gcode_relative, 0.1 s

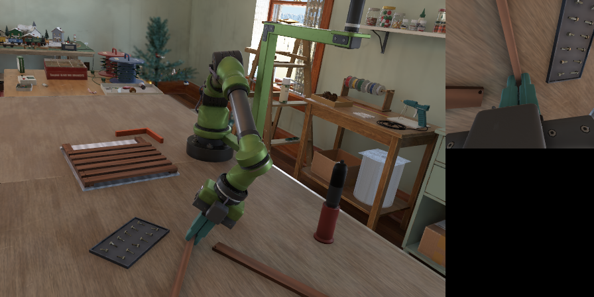R 279 465 24, 39 -27 -88, 73 -50 47, 7. Camera 584 1042 476, -49 -80 -36, -87 48 11

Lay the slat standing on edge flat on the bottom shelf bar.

G91 G1 X0.0 Y0.0 Z0.0 A0.0 B0.0 C0.0 S21.6
